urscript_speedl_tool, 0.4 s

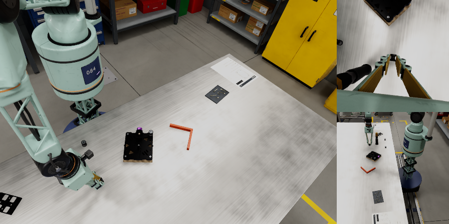R -220 961 387, 24 95 18, 63 -1 -77, 23. Base. Camera 1011, 7 76 64, 100 -9 0

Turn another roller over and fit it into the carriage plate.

speedl(in_tool([0.007, 0.001, -0.018, 0.00, 0.01, -0.02]), a=5)
rq_move(241)
set_base([0.000, 0.000, 0.000])
